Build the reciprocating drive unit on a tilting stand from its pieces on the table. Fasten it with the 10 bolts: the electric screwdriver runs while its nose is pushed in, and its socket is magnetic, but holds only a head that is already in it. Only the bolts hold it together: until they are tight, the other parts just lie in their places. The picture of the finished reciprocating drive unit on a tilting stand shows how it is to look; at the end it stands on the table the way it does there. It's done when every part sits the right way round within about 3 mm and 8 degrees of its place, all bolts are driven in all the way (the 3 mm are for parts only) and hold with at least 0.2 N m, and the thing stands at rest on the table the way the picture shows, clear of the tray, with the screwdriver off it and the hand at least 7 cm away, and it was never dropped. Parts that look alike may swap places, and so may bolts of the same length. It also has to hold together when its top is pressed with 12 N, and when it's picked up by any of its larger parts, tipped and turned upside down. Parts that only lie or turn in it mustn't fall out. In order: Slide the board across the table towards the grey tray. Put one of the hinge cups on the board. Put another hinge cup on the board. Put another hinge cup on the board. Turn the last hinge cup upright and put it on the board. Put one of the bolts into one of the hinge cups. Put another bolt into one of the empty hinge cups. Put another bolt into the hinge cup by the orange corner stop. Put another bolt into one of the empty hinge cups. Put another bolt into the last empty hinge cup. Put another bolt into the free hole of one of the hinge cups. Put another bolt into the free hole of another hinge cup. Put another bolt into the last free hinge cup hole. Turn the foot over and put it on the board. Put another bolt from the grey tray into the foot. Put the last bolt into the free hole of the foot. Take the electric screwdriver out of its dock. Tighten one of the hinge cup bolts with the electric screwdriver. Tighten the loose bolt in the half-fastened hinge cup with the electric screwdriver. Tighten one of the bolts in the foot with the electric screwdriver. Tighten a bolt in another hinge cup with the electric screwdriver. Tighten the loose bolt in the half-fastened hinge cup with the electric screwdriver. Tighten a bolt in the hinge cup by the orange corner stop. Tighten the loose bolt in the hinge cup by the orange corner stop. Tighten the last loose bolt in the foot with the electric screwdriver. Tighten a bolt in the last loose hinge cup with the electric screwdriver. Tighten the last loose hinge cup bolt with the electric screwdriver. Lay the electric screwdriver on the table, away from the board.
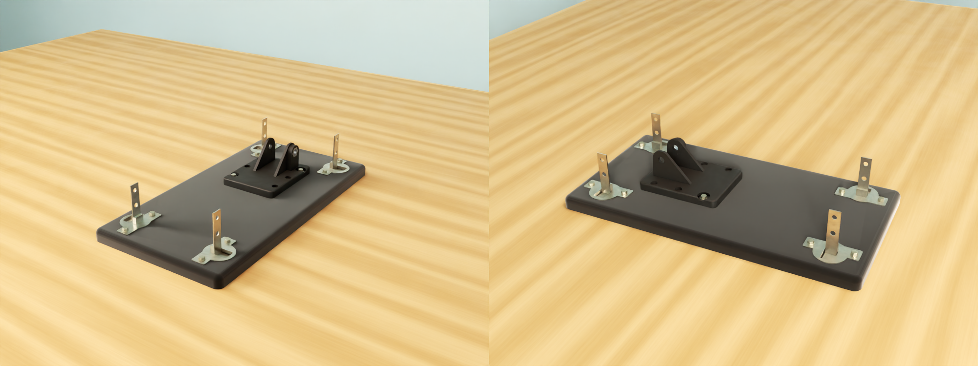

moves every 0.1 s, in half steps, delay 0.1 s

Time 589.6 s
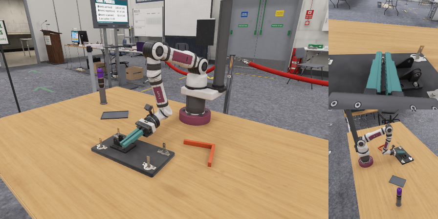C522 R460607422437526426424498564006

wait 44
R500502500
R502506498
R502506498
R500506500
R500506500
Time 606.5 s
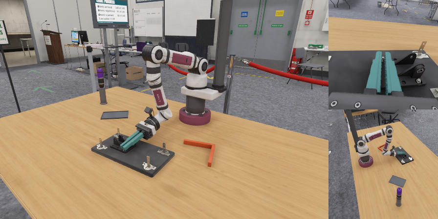C522 R460610422437526426424498564006

hold
hold
hold
hold
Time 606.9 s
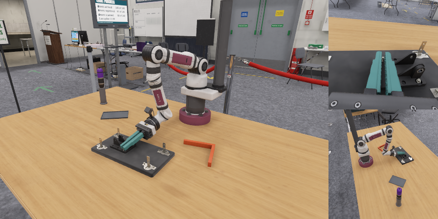C522 R460610422437526426424498564006

hold
hold
hold
hold
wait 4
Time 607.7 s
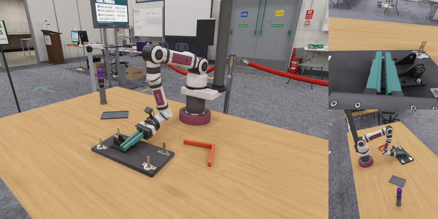C522 R460610422437526426424498564006

hold
hold
hold
hold
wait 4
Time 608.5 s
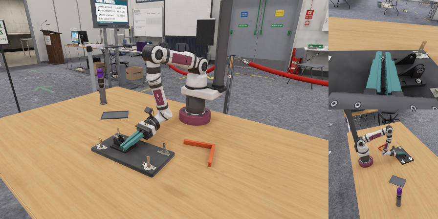C522 R460610422437526426424498564006

R500500500500500500514
R500500500500500500505
hold
hold
R500492502
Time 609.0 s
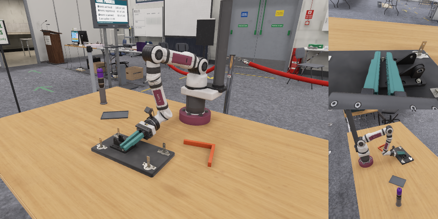C522 R460610422437526426424498564011

R499474504
R492456513502500500540
R481446532506496501540
R469444548512492502540
